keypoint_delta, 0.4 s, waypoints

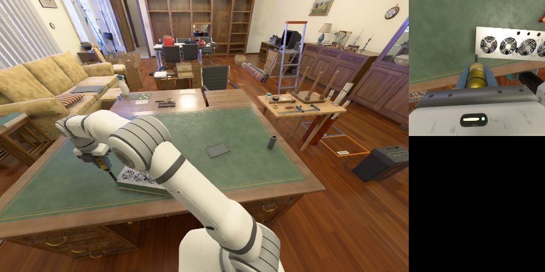R -455 511 375, -1 100 -1, 100 1 -1, 33. Base. Camera 709, 0 66 75, 100 0 0

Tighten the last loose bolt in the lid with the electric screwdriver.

R500505500532499500467499500 B500500500
